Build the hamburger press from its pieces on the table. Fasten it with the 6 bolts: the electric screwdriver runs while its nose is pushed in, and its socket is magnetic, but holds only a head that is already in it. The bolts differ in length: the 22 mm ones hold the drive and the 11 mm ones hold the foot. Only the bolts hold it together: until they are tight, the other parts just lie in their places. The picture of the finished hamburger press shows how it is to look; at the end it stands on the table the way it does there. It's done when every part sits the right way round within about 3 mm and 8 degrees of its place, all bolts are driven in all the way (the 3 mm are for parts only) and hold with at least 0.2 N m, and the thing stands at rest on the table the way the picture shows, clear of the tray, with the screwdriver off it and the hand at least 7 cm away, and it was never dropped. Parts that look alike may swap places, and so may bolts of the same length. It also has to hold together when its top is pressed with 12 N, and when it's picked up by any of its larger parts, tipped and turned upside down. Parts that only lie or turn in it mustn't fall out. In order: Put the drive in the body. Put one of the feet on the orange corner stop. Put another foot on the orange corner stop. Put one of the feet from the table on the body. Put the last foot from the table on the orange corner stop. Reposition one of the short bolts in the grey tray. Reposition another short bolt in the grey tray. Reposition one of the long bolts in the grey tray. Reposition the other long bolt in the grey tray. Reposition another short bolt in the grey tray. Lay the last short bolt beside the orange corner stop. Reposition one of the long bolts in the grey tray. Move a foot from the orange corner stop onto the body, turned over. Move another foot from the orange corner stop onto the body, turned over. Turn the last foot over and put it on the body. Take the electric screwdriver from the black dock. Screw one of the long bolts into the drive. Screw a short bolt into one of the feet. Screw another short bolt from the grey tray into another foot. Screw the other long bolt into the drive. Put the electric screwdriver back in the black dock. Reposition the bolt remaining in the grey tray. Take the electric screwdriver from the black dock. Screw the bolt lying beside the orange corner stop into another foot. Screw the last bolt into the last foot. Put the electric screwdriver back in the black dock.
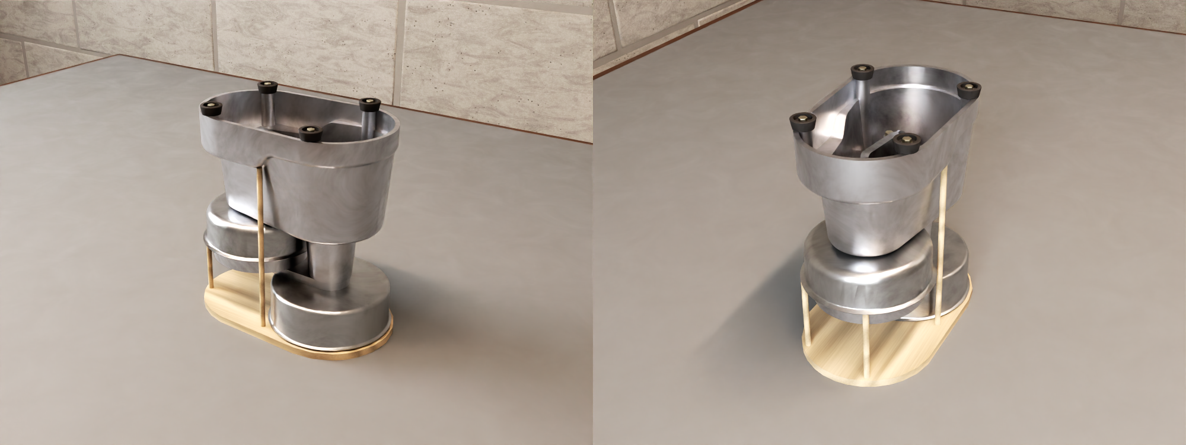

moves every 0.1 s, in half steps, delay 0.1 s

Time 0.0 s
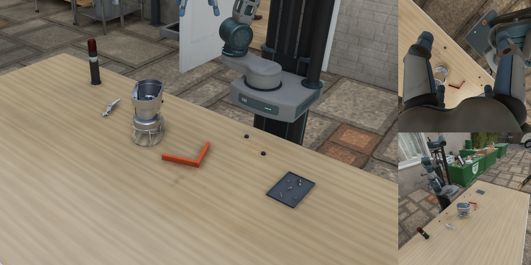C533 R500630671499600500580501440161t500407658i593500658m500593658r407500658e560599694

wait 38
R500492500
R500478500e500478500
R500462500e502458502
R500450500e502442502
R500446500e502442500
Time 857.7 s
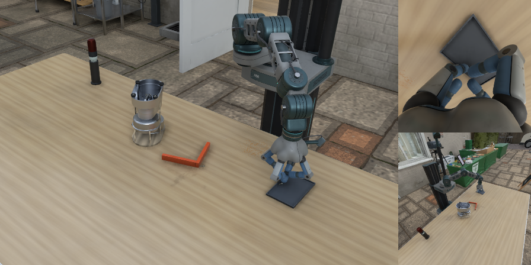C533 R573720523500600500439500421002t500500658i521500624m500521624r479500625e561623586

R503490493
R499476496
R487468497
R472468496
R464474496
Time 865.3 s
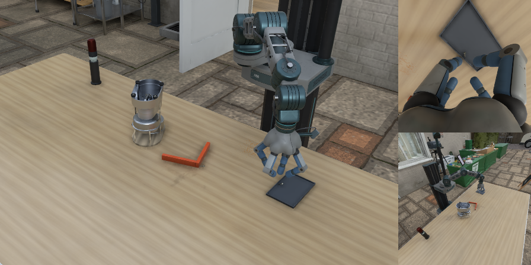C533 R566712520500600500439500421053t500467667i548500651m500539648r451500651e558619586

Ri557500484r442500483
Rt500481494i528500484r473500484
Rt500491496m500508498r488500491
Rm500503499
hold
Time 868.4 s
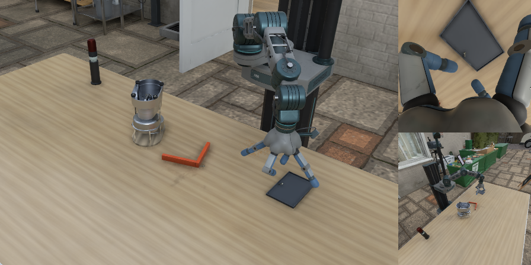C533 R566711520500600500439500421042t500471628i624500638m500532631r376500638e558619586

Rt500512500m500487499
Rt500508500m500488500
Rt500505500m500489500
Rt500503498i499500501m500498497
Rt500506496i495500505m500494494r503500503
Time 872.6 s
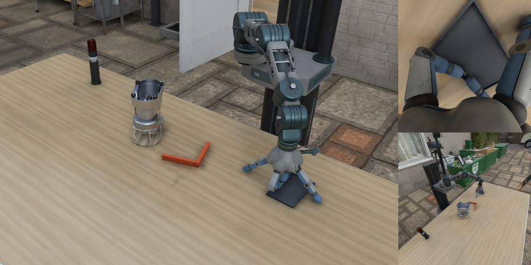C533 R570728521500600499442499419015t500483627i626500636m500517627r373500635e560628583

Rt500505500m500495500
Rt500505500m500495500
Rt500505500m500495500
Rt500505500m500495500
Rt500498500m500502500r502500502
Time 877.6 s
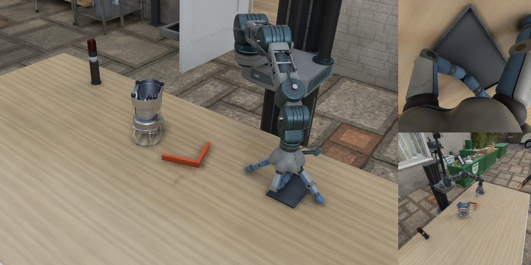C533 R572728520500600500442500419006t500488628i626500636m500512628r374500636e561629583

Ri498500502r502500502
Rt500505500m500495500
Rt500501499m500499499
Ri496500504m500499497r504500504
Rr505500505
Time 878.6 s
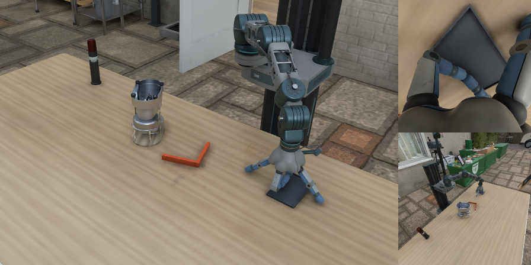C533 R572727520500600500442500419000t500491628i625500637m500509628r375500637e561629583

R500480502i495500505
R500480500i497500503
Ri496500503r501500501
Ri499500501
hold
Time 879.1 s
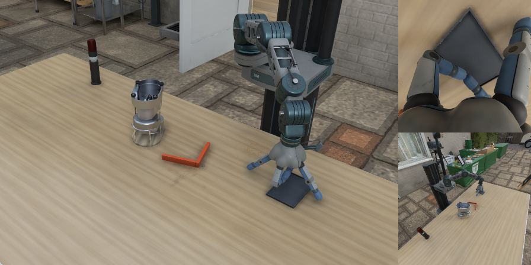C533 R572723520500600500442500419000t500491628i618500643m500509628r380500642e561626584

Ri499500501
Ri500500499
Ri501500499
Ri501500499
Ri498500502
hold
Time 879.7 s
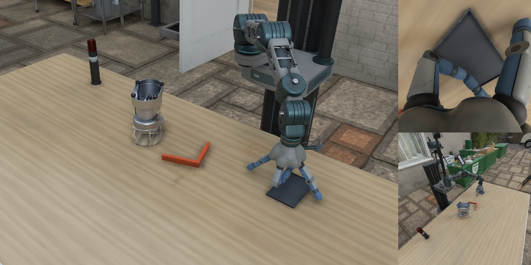C533 R572723520500600500442500419000t500491628i618500643m500509628r381500642e561626584

hold
Ri502500499
Ri503500497
hold
hold
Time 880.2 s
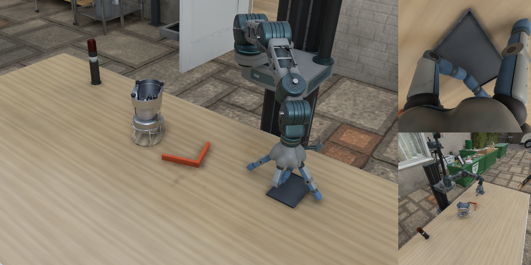C533 R572723520500600500442500419000t500491628i618500644m500509628r381500642e561626584

hold
hold
hold
hold
Rm500499499
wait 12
R502498502
R505490505
R509482512i501500499
R518482527500502500500r499500499
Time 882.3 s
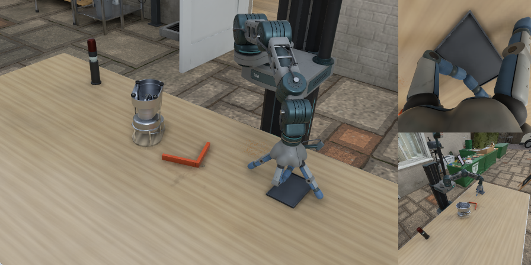C533 R572722521500600500442500419000t500491628i619500643m500509628r381500642e561626584

R530488540
R532504542500502500500i501500499
R524518535
R513524522502502500500i501500499r499500499
R506522509
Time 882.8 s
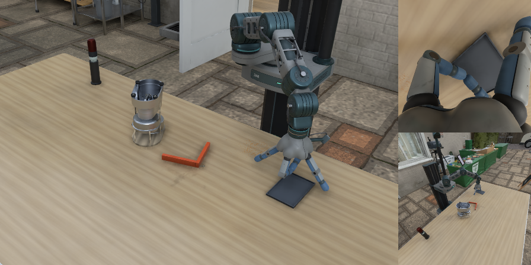C533 R579723530500600500440500420000t500491628i620500642m500509628r380500642e564620589

hold
R500504498
Ri499500500
hold
Ri499500501
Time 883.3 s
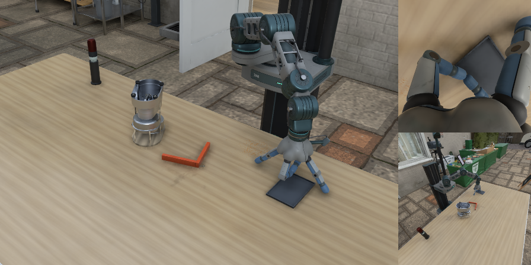C533 R579725530500600501440500420000t500491628i620500642m500509628r379500641e564622589

hold
hold
hold
Ri501500499
R500504502e497508505
R500510502
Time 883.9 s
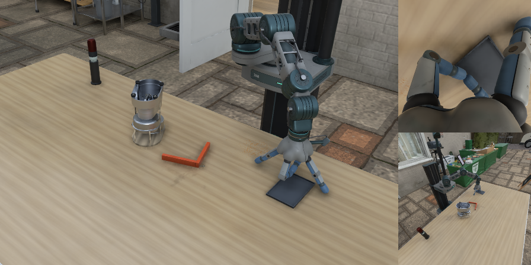C533 R579725530500600501440500420000t500491628i620500642m500509628r379500641e564622589

R498516502i499500501
R500518502
R500514502
Ri499500500
hold
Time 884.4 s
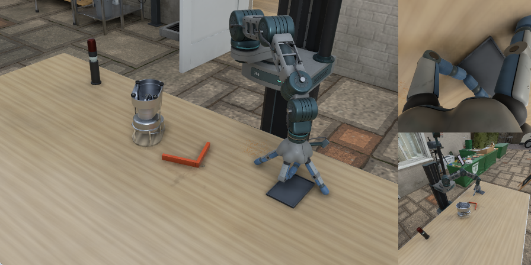C533 R579727530500600500440500420000t500491628i621500641m500509628r377500640e564624589

hold
Ri497500503
Ri499500501
Ri498500502
Ri497500503
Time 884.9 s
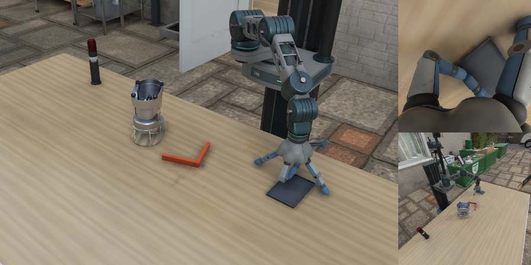C533 R579727530500600500440500420000t500491628i622500639m500509628r377500639e564624589

hold
Ri498500502m500499500r501500501
Rt500500499i501500499m500499500r501500500
Rt500498500i502500498m500502500r501500500
Rt500497500m500503500r501500500
Rr497500497
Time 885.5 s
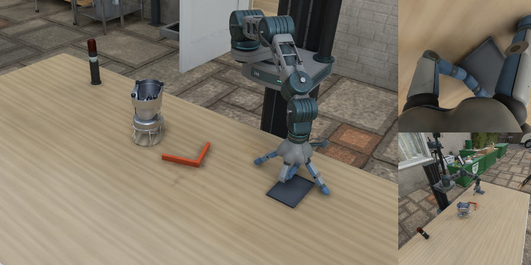C533 R579727530500600500440500420000t500491627i624500638m500509628r376500638e564624589

Rr501500501
Ri500500499r502500502
hold
Ri499500500r503500504
Ri499500501r504500504
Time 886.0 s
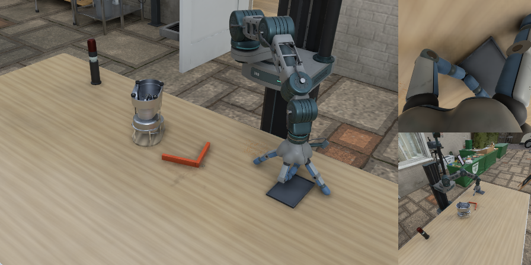C533 R579728531500600500440500420005t500488628i626500636m500512628r375500637e564624589

Ri497500502
Ri494500505
Rr504500504
Rr505500504
hold
Rr505500504
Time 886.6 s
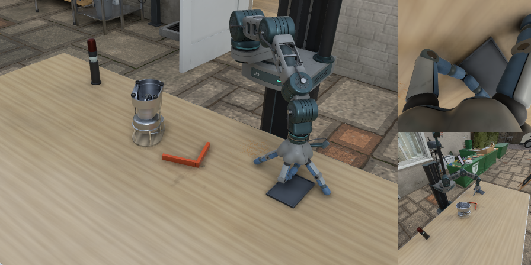C533 R580728530500600500440500420005t500488628i625500636m500512628r375500637e564624589

Rr503500502
Ri494500505r502500502
Rr502500501
Ri494500506r508500507
Ri493500506
Ri493500506r508500507
Ri491500508r510500508
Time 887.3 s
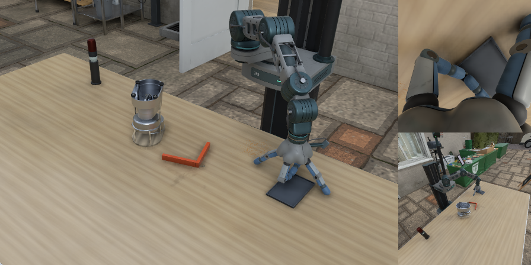C533 R579728530500600500440500420005t500488628i625500637m500512628r375500637e564624589

Rr511500509
Ri491500508r512500510
Ri490500508r513500510
Rr514500511
Ri490500508r515500511
Ri490500509r516500512
Rr516500512
Ri489500509r512500509
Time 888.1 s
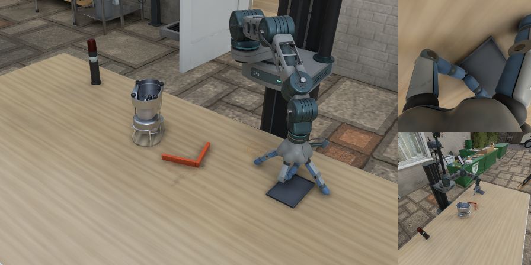C533 R579727531500600500440500420005t500488628i624500638m500512628r378500639e564624589

Ri491500507r512500509
Ri491500508r512500509
Ri491500507
Ri490500508
hold
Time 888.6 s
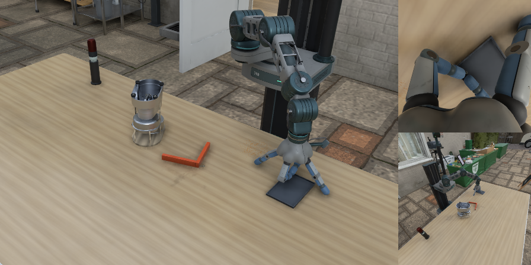C533 R579727531500600500440500420005t500488628i623500639m500512628r378500640e564624589

hold
Ri491500507
Ri489500508
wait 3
Ri488500509
hold
Ri487500509
Ri487500510
Ri487500510
Ri487500510
hold
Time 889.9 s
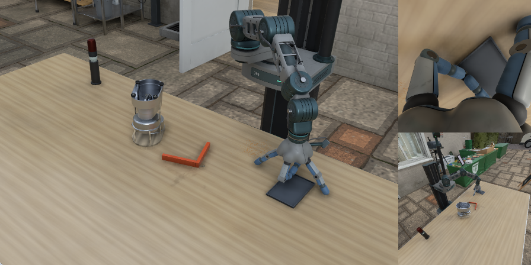C533 R579727530500600500440500420005t500488628i621500640m500512628r378500640e564624589

Ri488500509
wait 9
R498510502
R498502502i489500509
R498490502
R498476500r512500509
R500464498r510500507
R500452498i503500498r498500499
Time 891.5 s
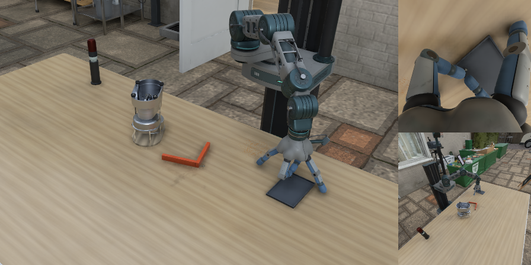C533 R579723530500600500440500420005t500488628i612500648m500512628r389500648e564622590

R500450500i509500493r488500492
R500458502i510500492r486500490
R500472502i508500493r490500492
R500486500
Ri503500497
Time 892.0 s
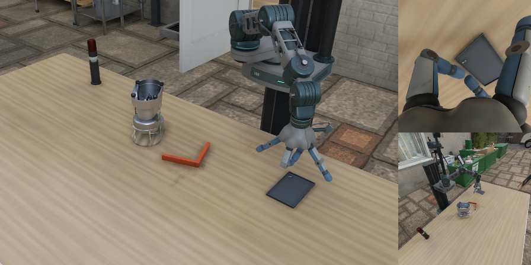C533 R579713531500600500440500420005t500488628i622500640m500512628r378500640e563615592

Rr499500499
Rr499500499
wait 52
B492500500
B480500500
B472500500
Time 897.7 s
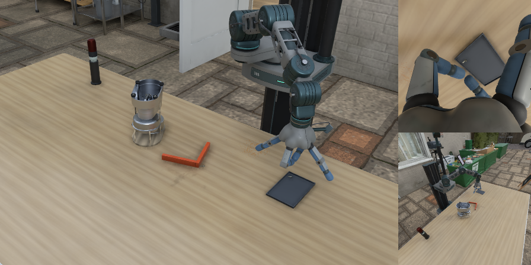C533 R580713531500600501440501420005t500488628i624500638m500512628r376500638e564615593

B476500500
hold
hold
hold
hold
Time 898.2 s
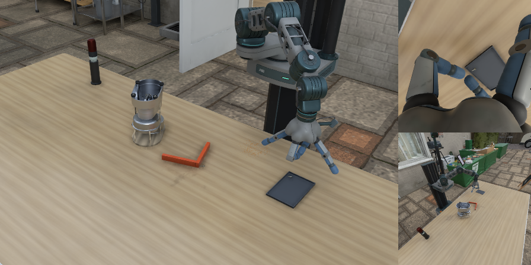C533 R585713538500600500440500420005t500488628i624500638m500512628r376500638e569615600

hold
hold
hold
hold
hold
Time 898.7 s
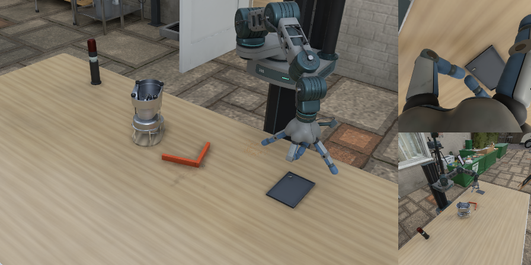C533 R585713538500600501440500420005t500488628i624500638m500512628r376500638e569615600

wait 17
Rt500499501m500501501
Rt500488515i494500505m500511514r506500505
Rt500463530i484500512m500538530r516500512
Rt500435529i475500517m500566529r525500516
Rt500433513i475500515m500565516r525500514
Rt500456500m500549501r517500509
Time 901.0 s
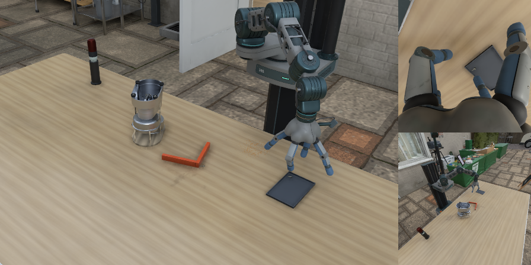C533 R585713538500600501440500420100t500438661i606500651m500557660r394500651e569615600

Rt500480496
hold
Rm500504499
Rt500499500
hold
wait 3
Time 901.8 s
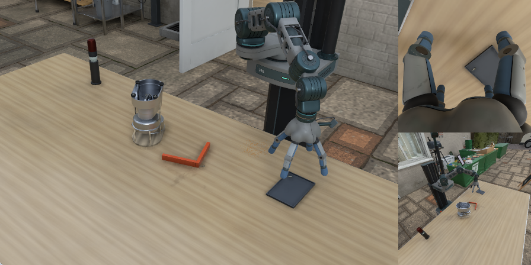C533 R585713538500600501440500420161t500406657i594500657m500593657r406500658e569615600

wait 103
Rt500502500i497500500m500497500r502500500
R498488500t500512500i487500500m500487500r512500500
R494472501t500512500
R481448504t500511500i489500500m500488500r511500500
R465430510t500511500i489500500m500489500r510500500
R445424519t500511500i488500500m500488500r511500500
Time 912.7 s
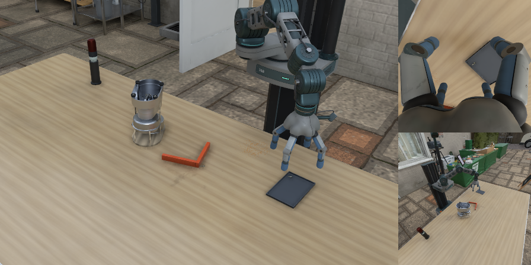C533 R582705539500600500440500420140t500420658i580500658m500579658r419500658e567612602

R428426527t500511500i489500500m500488500r511500500
R413436532t500511500i489500500m500488500r510500500
R406446538t500511500i489500500m500488500r510500500
R403456541t500511500i489500500m500489500r511500500e448474549
R401460541t500504500i496500500m500495500r511500500
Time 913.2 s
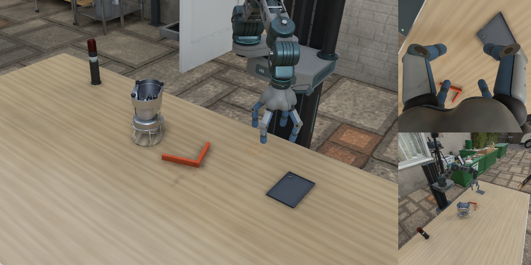C533 R562688547500600500440500420104t500438658i563500658m500562658r435500658e556600613

R401464543t500504500i495500500m500496500r504500500
R404466547i496500500r504500500
R406466548t500504499i494500499m500494499r504500499
R404466548t500509498i486500498m500485498r513500498
R404472548498504500500t500499500i499500500m500501500r501500500e460488550
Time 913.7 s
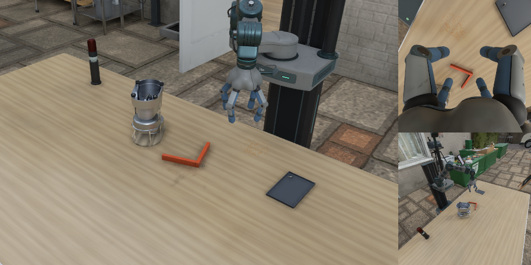C533 R536679559500600500440500420090t500445657i555500657m500554657r444500658e544594626

R403476551494510499500t500497500m500504500r498500500
R404478555487516499500t500496501i506500501
R407480558484520500500m500503500
R407482562479526499500
R408482564475530499500
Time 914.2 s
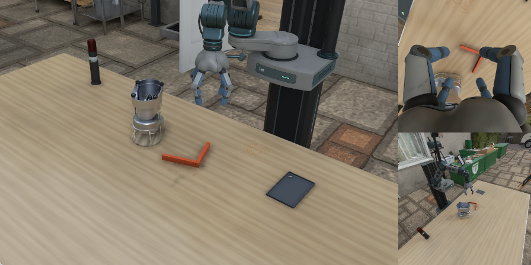C533 R511673573500599490431493428092t500444657i555500658m500555657r445500657e534589643

R406482566474532502500
R406484566472534504500e490488591
R409484568471538507500
R412484571469538507500
R416484574468540511500
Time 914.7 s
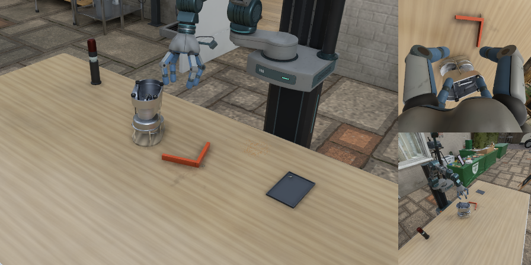C533 R486668590490594466413475458092t500444658i556500658m500555657r444500657e530584667

R419488578467542516500
R422488579469542517500
R424488579470542519500
R424490579470544523500
R428490578473544527500
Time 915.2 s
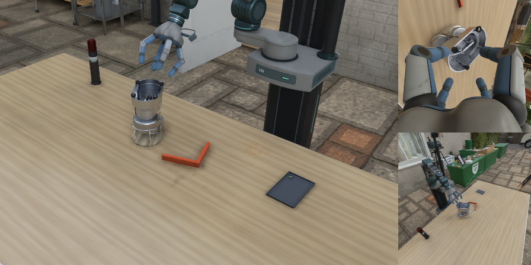C533 R464665610460577451410456503092t500444658i556500658m500555657r444500657e534580686

R428492578476544528500e514506526
R426494579476546530500
R430496582478546532500
R434500581483544533500
R437502582487542534500
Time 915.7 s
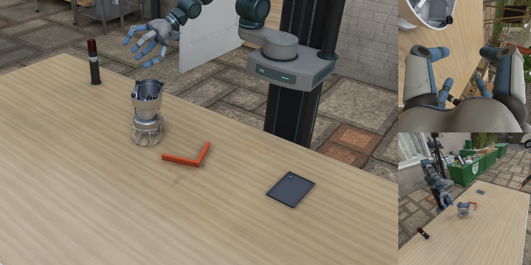C533 R445662632424552460435440546092t500444658i556500658m500555657r444500657e537581691

R436502586489542533500
R436502586491540533500
R438504586495540532500e458560452
R440510588497538531500
R442514589499534531500
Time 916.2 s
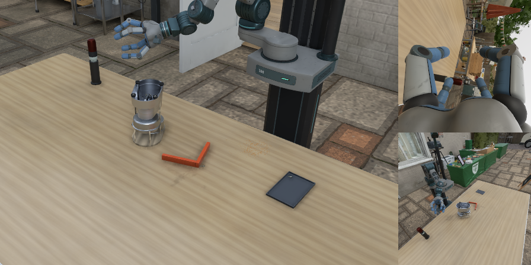C533 R427663656404525488474432568092t500444658i556500658m500555657r444500657e529590683

R443518591500532529500
R445526592501530524500e445592484
R447538590502526520500
R450548587502520516500
R461560571501514512500
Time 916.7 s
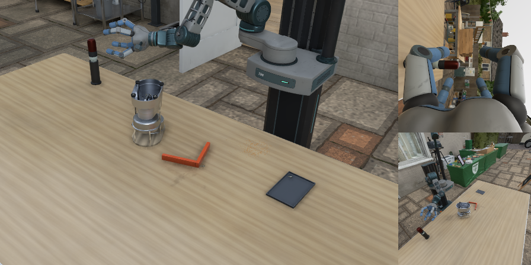C533 R413669680401504512506429571092t500444658i556500658m500555657r444500657e515611677

R475572551
R483566526e476564510
R487548513
R491526504
hold
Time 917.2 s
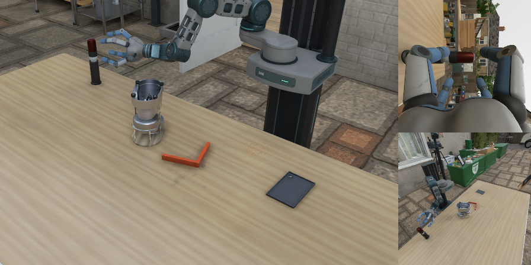C533 R407683690401500517512430570092t500444658i556500658m500555657r444500657e506629680

R500502498
hold
hold
hold
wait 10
R490500502
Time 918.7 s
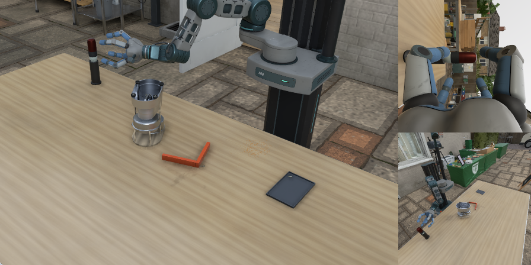C533 R407684690401500517512430570092t500444658i556500658m500555657r444500657e505631680

R476502503
R463502506
R454502506
R454502506
R458500505
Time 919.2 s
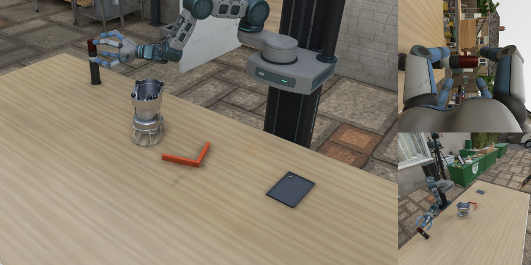C533 R398684692401500517512430570092t500444658i556500658m500555657r444500657e501632681

R464500506
R468500505
R477500505
hold
hold
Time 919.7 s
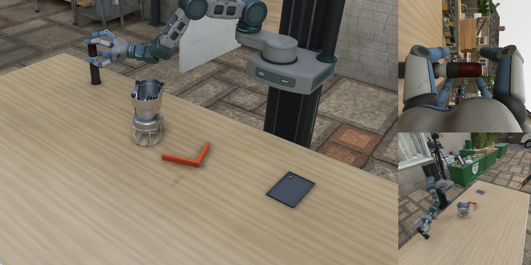C533 R390685693401500517512430570092t500444658i556500658m500555657r444500657e496633683

hold
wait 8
Rt500505500i495500500m500495500r505500500
hold
Rt500505500i495500500r505500500
Rt500505500i495500500m500495500r505500500
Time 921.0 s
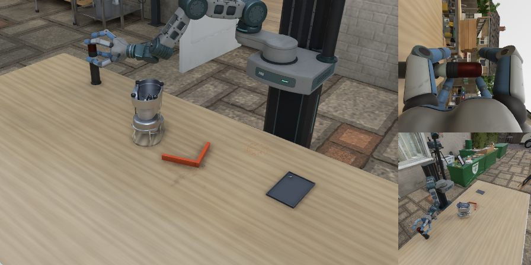C533 R390684693401500517512430570086t500448658i553500658m500553657r447500657e496632683

Rt500505500i495500500m500495500r505500500
Rt500505500i495500500r505500500
Rt500505500i495500500m500495500r505500500
Rt500505500i494500500m500495500r505500500
Rt500505500i494500500r505500500
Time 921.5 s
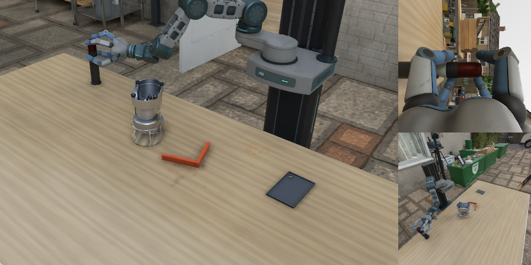C533 R390684693401500517512430570071t500456658i545500658m500546657r455500657e496632683

Rt500505500i494500500m500496500r505500500
Rt500505500i494500500m500496500r505500500
Rt500505500i494500500m500496500r505500500
Rt500505500i494500500m500496500r505500500
Rt500505500i494500500m500496500r505500500
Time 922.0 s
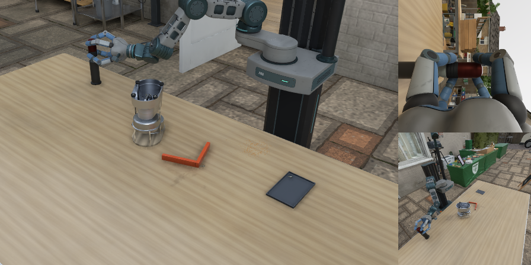C533 R390684693401500517512430570058t500463658i537500658m500540657r462500657e496632683

Rt500500499i499500500m500496500r499500500
Rt500511496i484500494m500485495r516500495
Rt500521491i469500485m500469487r532500486
Rt500529486i458500475m500459478r543500476
Rr541500477
Ri461500477
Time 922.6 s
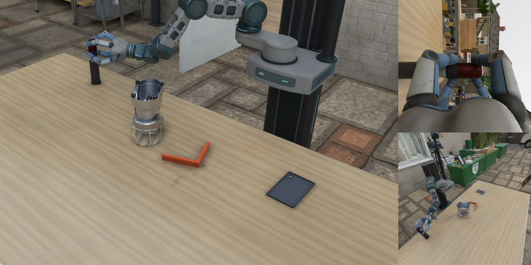C533 R390684693401500517512430570050t500467656i532500657m500536657r465500657e496633683

R502498500
R502490500t500526488
R502478500
R502464500
R500454500
